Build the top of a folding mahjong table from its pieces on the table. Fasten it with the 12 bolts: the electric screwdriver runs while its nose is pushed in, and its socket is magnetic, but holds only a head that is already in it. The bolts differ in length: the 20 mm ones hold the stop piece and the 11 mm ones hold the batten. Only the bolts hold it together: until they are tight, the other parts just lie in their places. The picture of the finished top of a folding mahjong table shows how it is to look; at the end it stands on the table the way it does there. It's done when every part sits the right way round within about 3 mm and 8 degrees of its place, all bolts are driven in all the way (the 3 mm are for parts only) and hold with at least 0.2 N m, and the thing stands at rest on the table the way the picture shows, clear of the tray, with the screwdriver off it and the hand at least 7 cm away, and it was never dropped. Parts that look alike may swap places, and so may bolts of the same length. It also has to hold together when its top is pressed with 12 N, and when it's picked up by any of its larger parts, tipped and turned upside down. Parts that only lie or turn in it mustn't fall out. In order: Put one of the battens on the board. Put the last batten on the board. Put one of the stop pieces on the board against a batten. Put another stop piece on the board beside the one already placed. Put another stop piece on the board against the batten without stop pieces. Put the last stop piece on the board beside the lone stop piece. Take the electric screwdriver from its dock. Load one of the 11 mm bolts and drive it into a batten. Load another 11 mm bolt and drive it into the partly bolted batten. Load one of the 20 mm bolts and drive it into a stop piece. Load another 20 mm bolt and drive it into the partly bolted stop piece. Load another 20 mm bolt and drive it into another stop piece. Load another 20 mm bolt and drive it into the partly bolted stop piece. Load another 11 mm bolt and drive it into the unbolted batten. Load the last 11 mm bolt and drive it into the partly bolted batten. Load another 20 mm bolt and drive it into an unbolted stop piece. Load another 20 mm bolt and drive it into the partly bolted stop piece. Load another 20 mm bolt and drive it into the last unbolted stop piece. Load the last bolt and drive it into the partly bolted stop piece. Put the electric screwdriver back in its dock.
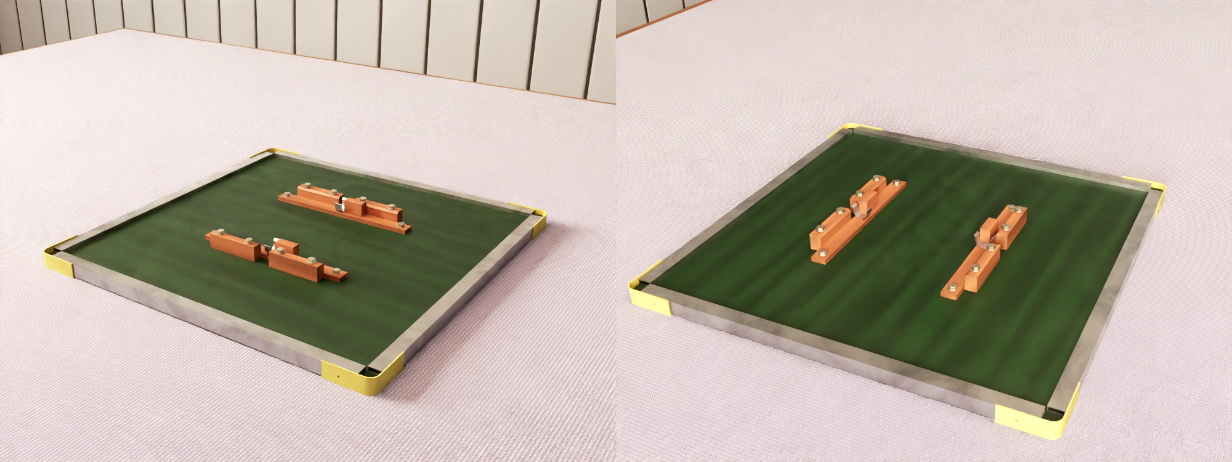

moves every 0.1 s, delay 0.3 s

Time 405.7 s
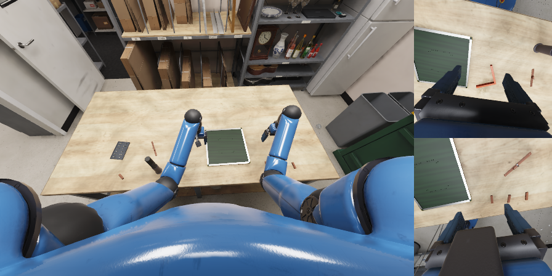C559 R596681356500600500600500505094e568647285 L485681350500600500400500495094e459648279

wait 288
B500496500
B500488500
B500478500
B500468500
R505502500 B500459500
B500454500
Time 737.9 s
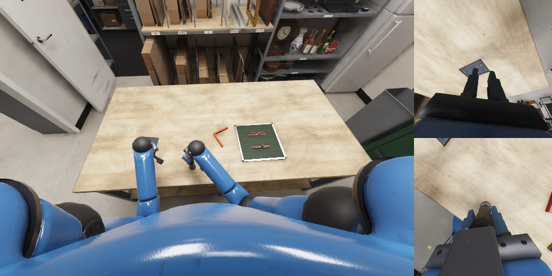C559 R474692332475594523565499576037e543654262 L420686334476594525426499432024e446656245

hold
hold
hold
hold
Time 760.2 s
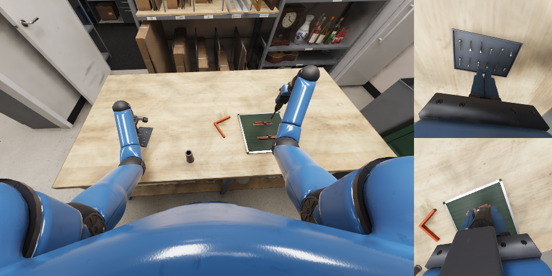C559 R607646399505594534599499488037e578626312 L389686370486599501490500400006e426637295

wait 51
L504503498500499498500
L512510495499498494500
L516514492499497492500
L517513492499497492500
L513511494500498494500
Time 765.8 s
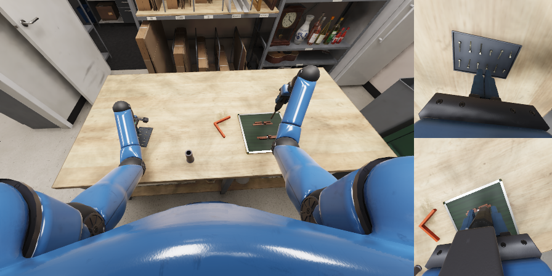C559 R607646399505594534599499488037e578626312 L391688370488599501492500400006e426637295

L506508497500499497500
L501505499
L499504500
L500503500
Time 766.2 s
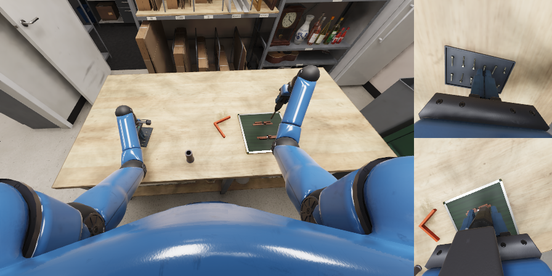C559 R607646399505594534599499488037e578626312 L397693367498600500495499400006e427639293

L503501500
L504501500
L502502499
L500503499
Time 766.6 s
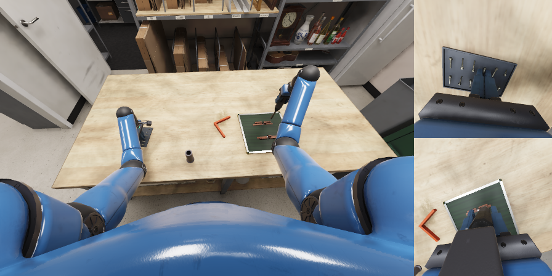C559 R607646399505594534599499488037e578626312 L397695367499600499495499400006e427639293

hold
hold
R499498500 L500503499500500500494
hold
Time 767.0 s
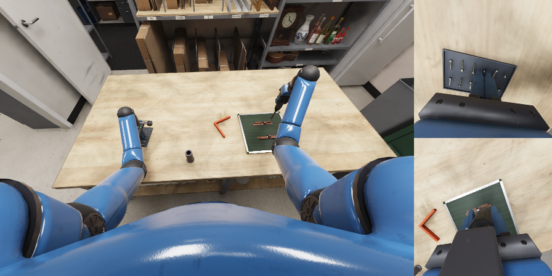C559 R607646399504594534599500488037e578626312 L398695368498600500495500400006e427639293

hold
hold
hold
hold
hold
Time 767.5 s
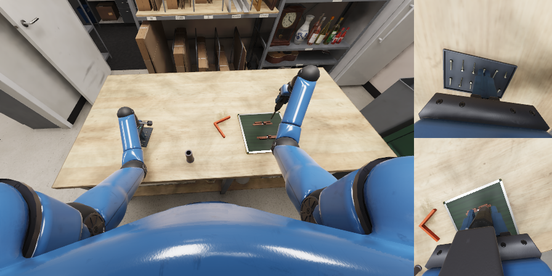C559 R607646399504594534599500488037e578626312 L398695368498600500495500400002e427639293

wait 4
R498498500 L500502498
R492497500 L500499498
R483495499 L501495499500500499500
R471493499 L505488502503500498500
R460492499 L512485505508501497500
R455491498 L525486509513502493500
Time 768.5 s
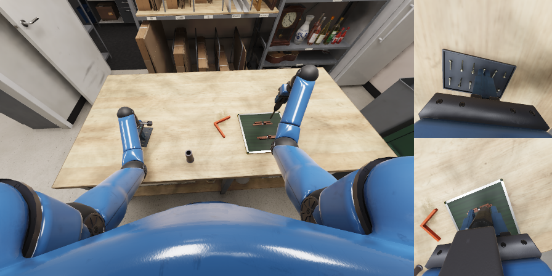C559 R604646399505594534599500488037e578626312 L398695367499600500495500400002e427639293

R453491498 L537488513517502488500
R453491498 L547491516519502483500
R454491499 L553492517519501479500
R454490499 L556492517518500477500
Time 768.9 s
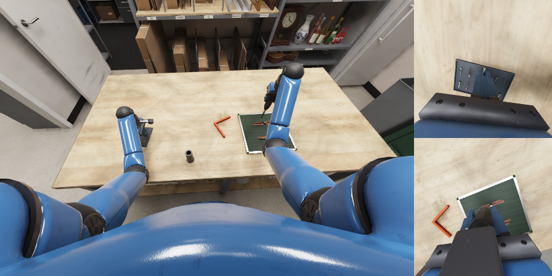C559 R587643399505594534599499488037e570629312 L407689371507599515494515401002e429642289

R453491499 L556492516515500475500
R453491499 L556492516511499474500
R453491499 L556491516508498473500
R453490499 L556491515506498471500
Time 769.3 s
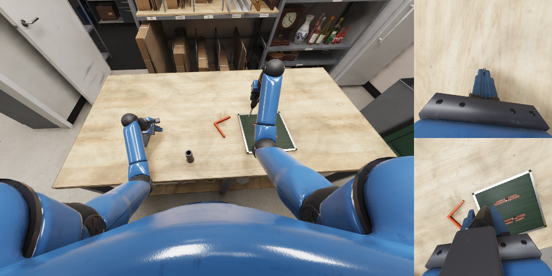C559 R566639399505594534599499488037e560630313 L430686378536584540503542409002e433647280

R453490500 L554490514503497471500
R453491500 L554490514500496471500
R454491499 L554491513497496471500
R454490499 L553491513495495471500
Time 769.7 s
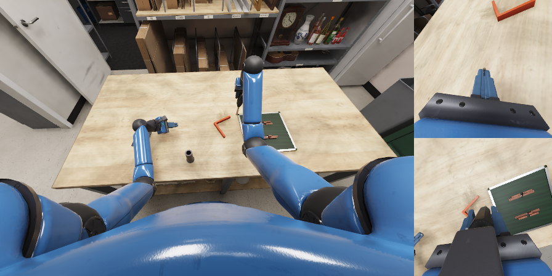C559 R545636399505594534599499488037e549629314 L455682385565558549524546414002e436648279

R453490499 L551492513493495472500
R453490499 L545493512492495476500
R455491499 L538494510492495480500
R459493498 L526496507494497486500
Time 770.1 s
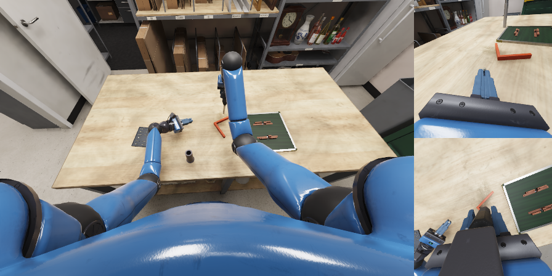C559 R524632399505594534599499488037e539625316 L479678391581528552546525415002e441647282

R464495498 L515498504496498492500
R470498499 L507498501498499496500
R476500499 L502499500499500499500
R483500499
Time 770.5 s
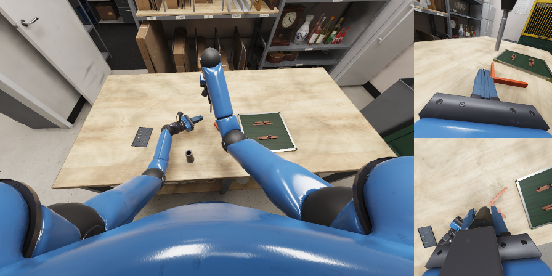C559 R505630399505594534599499488037e528620317 L493676395583512554555503416002e445645287

R490499499
R496499499
hold
hold
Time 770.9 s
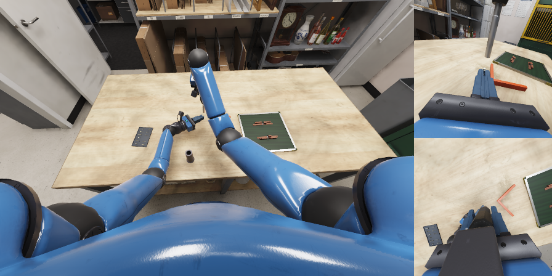C559 R495630399505594534599499488037e522617317 L495676395583511555555501416002e446645287

hold
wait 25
R499502499
R498508497
R498511496
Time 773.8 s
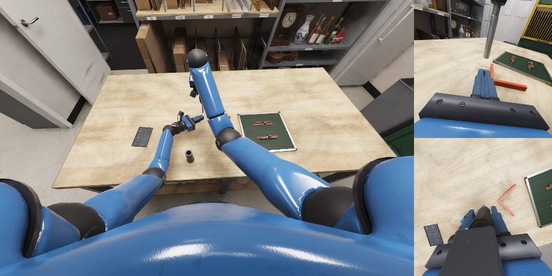C559 R494630399505594534599499488037e522617317 L495676395583511555555501416002e446645287

R499508498
R500504499 L500498499
R500502499
R500501500
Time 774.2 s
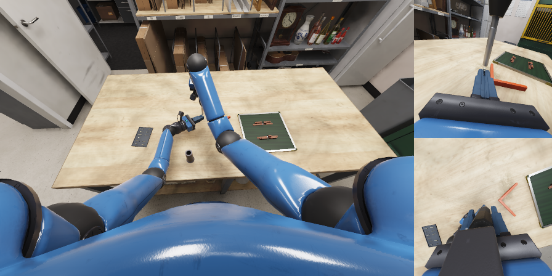C559 R494634398505594534599499488037e522619315 L495676395583511555555501416002e446644287

R500499501
R499499500
R498499498
R499499497
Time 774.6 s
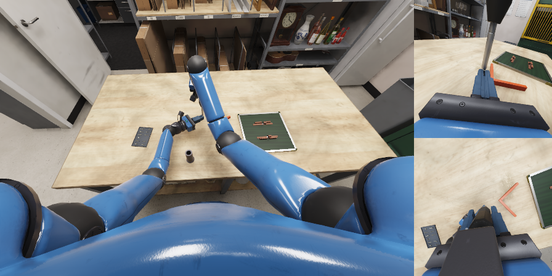C559 R494636398505594534599499488037e522619315 L494676395583512555555500416002e446645287

R501499496
R503499498
R503500501
R502500502
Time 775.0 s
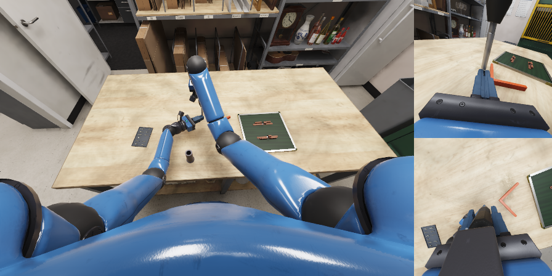C559 R493636398505594534599499488037e522620314 L495676395583512555555500416002e446645287

R500499502
R498499501
R499500499 L500499499
R499500498
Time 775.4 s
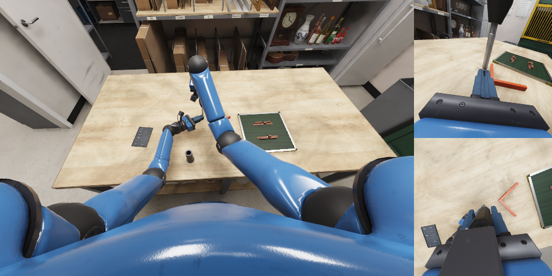C559 R494636398504594533599500488037e522620315 L495676395583512555555500417002e446645287

hold
hold
hold
hold
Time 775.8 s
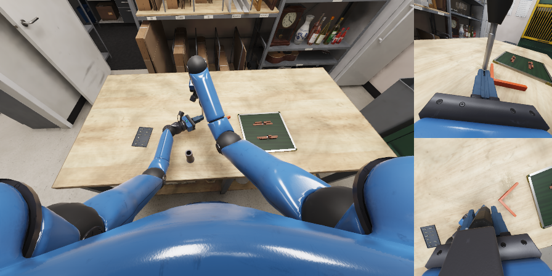C559 R494636398505594534599499488037e522619315 L495676395583512555555500417002e446645287

hold
hold
R500500499
R500502499
R500503499
R500504499
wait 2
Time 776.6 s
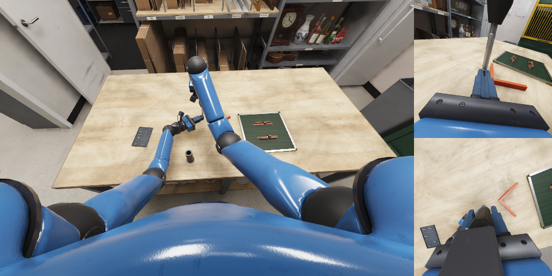C559 R494636398505594534599499488037e522620314 L495676395583512555555500417002e446645287

hold
hold
hold
hold
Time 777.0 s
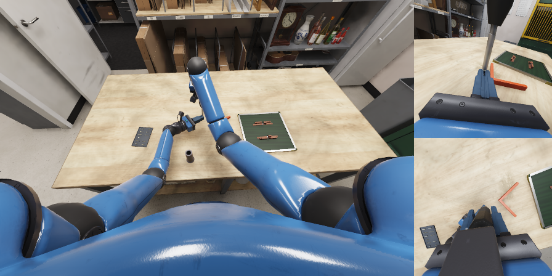C559 R494637398505594534599499488037e522620314 L495676395583512555555500416002e446645287

R500499499
R500497499
hold
hold
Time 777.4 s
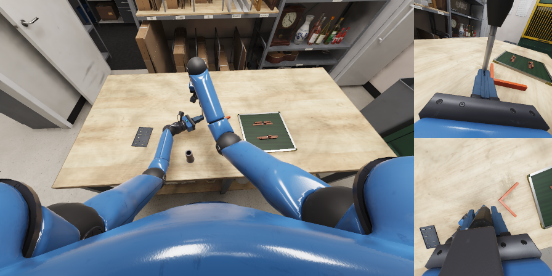C559 R494637398505594534599499488037e522620314 L495676395583512555555500416002e446645287

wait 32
L500499499500500500514
L500499499500500500511
hold
hold
hold
hold
hold
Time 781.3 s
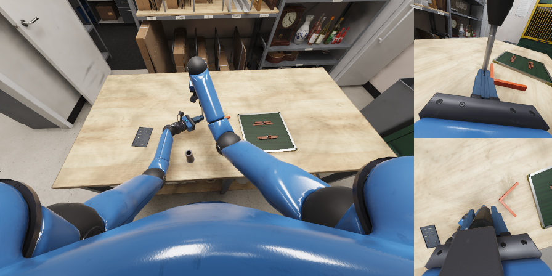C559 R494636397505594534599499488037e522620314 L495676395583512555555500416002e446645287

R500498500
hold
hold
hold
hold
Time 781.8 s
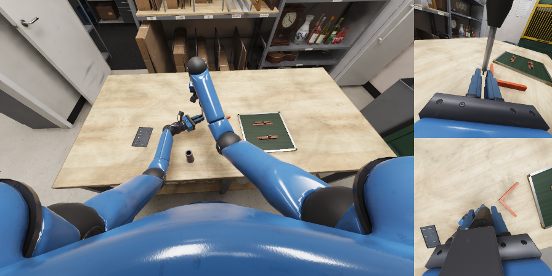C559 R494637398505594534599499488037e522620314 L495676395583512555555501416013e446645287

hold
R500496499 L498499498
R502493499 L495499496501500500500
R510492499 L486499493502500502500
R521493498 L477499489504501506495
R534498498 L468501486507502512500
R543502499 L460502484509502518500
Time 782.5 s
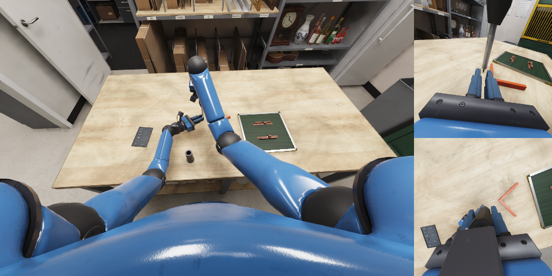C559 R494636398505594534599499488037e522620315 L494676395583512555555501416013e446645286

R548504500 L454504484509503522500
R549504500 L450506485509503525500
R549505499 L448507486508503527500
R550505499 L448507485506503528500
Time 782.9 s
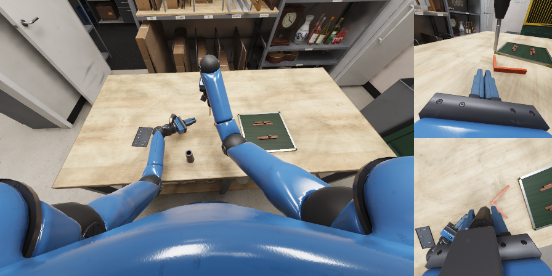C559 R508635397504594534599500488037e530624314 L479676389581521555552519416005e442648279

R550504499 L448507484504503527500
R550504499 L447507483501503527500
R549504500 L446507484498503527500
R549504501 L445507484496503527500
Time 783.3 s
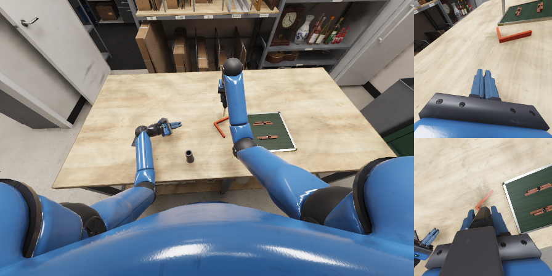C559 R530638397504594534599500488037e541629313 L456679382570545555534546418005e437650273

R549505500 L446506484494502525500
R549505499 L446505484492502524500
R549504499 L446505483489502523500
R549503500 L445505482486501521500
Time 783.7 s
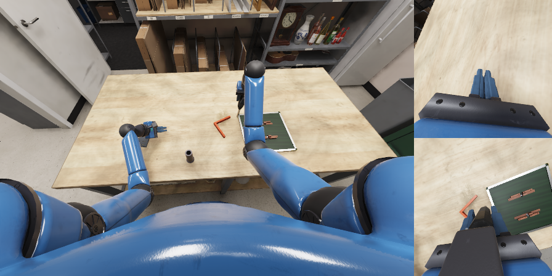C559 R550640398504594534599500488037e552631312 L435682376552568552513554417005e434650272

R549504500 L445505482483500519500
R549505500 L446505481481500517500
R548504500 L451504483480500514500
R548503499 L458502484481500511500
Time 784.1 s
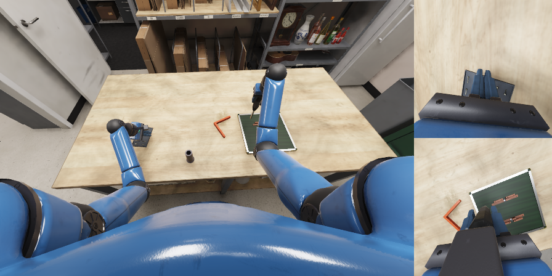C559 R575643398504594534599500488037e563631311 L408685367522590537491540409005e430648276

R546504499 L470500488485500507500
R543505499 L482500492489500504500
R532507499 L492499496
R519508499 L498499499
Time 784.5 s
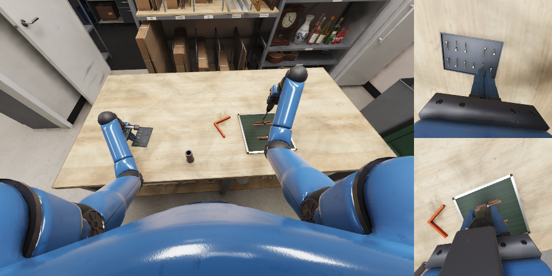C559 R597646397504594534599500488037e573629310 L386687360502599510485510402005e423643285

R508506499
R502504499
hold
R499499499
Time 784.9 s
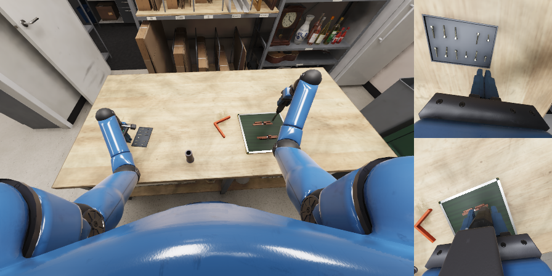C559 R611650398504594534599500488037e580627310 L381687357499600500485500401005e421640288

hold
hold
hold
hold
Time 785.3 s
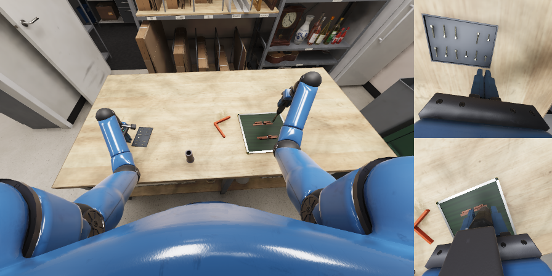C559 R612652398505594534599499488037e580628310 L382687358499600500485500401005e421640288

hold
hold
hold
hold
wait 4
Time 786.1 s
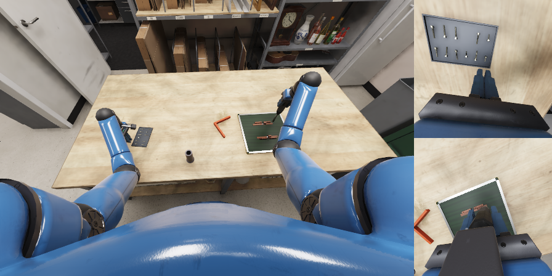C559 R612652397504594534599499488037e580628310 L382687358499600500485500401005e421640288

hold
hold
hold
hold
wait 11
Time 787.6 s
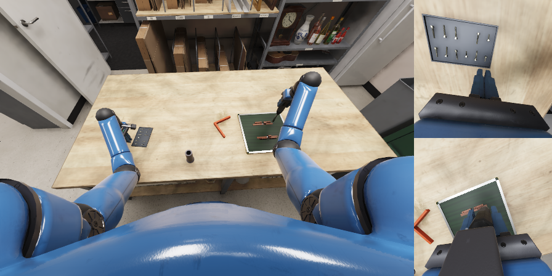C559 R612652397505594534599499488037e580628310 L382687358499600500485500401005e421640288

hold
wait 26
L500500499
R500501499 L503504499500499503500
R499503498 L507509498500497506500
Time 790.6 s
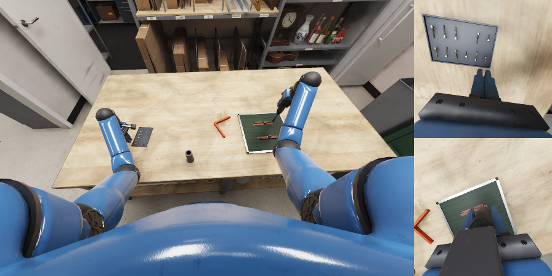C559 R612652397505594534599499488037e580628310 L382687358499600500485500401005e421640288

R499504498 L509511498500496508500
R500503499 L508510498501497508500
R500502499 L505508498501498505500
R500501500 L501507498500499502500
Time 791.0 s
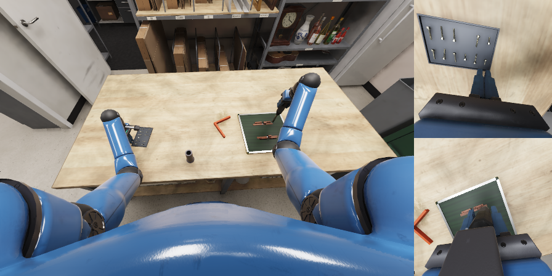C559 R612653397505594534599499488037e580628309 L383689357494600500487499401005e423641287

L500505499
R501498501 L500503500
R500498501 L500502501
R498498500 L500500502
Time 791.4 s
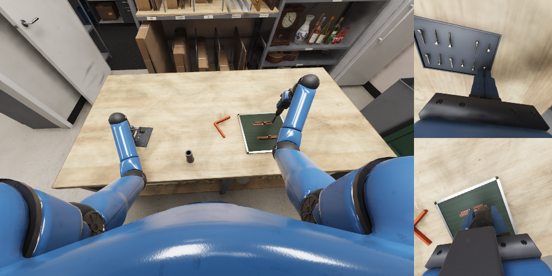C559 R611655397504594534599500488037e580629309 L385693357486599500491499400005e427644285

R497499498 L500500501
R498499496 L500501500
R500499496 L502501499500500497500
R503499498 L505501499500500493500
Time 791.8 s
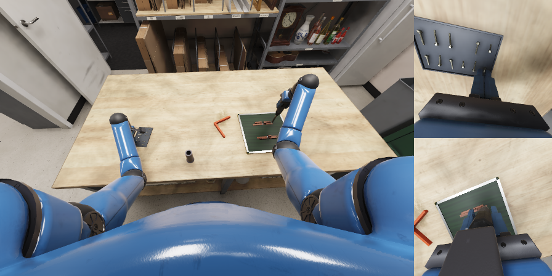C559 R611655398505594534599499488037e579628309 L385694357486599500491499400005e427644285

R503499501 L505500499499500491500
R502499502 L505501499499500492500
R499499502 L503502499500500495500
R497499502 L501502500500500498500
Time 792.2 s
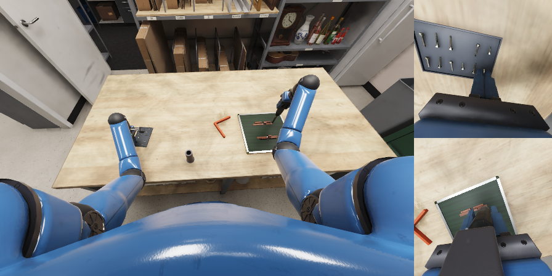C559 R612655397504594534599500488037e580629309 L387695357493600500491499400005e426643286

R497499500 L500501500
R498499497 L500501500500500500495
R500499497
R501499498
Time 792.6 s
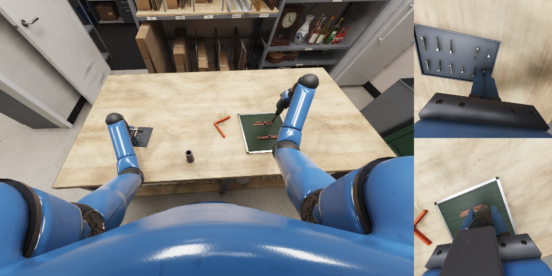C559 R611655398505594533599499488037e580628309 L388695357499600499491499400005e424642286

R502499499
R502498501
R500498501
R498499500
